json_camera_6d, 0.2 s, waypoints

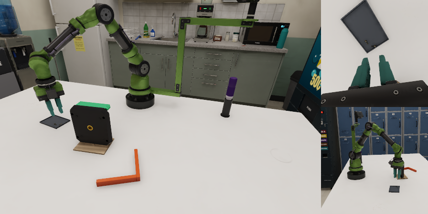R -458 19 765, 1 87 49, 74 -33 59, 23. Camera 468, 3 -88 -47
{"arm": {"position": [-0.458, 0.019, 0.765], "rotation": [-0.673, -0.355, 0.649, 0.739, -0.331, 0.586], "gripper": 0.023}}

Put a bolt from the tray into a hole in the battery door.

{"arm": {"position": [-0.468, 0.027, 0.774], "rotation": [-0.779, -0.309, 0.545, 0.626, -0.364, 0.689], "gripper": 0.023}}
